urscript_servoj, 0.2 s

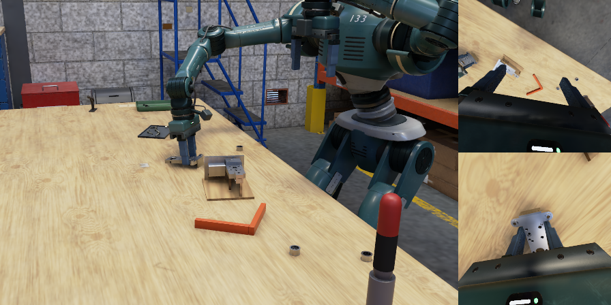R joints 82 32 -105 75 -84 69 -84, 522 -178 779, -7 11 -99, 82 57 0, 38. L joints 105 45 -78 113 -71 106 -108, 381 170 1079, 0 0 -100, 0 100 0, 110. Torso joints 357. Base. Camera 1233 1078 1267, -53 -79 -31, -83 56 1
servoj([1.4318, 0.5657, -1.8307, 1.3036, -1.4627, 1.2031, -1.4654]) # right
rq_move(166) # right
servoj([1.8328, 0.7899, -1.3583, 1.9731, -1.2333, 1.8558, -1.8880]) # left
rq_move(0) # left
set_torso([0.357])
set_base([0.000, 0.000, 0.0000])

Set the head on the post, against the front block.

servoj([1.4526, 0.5739, -1.8258, 1.3247, -1.4570, 1.2212, -1.4536]) # right
rq_move(188) # right
servoj([1.8320, 0.8070, -1.3725, 1.9623, -1.2100, 1.7979, -1.8939]) # left
rq_move(93) # left
set_torso([0.356])
set_base([0.000, 0.000, -0.0001])
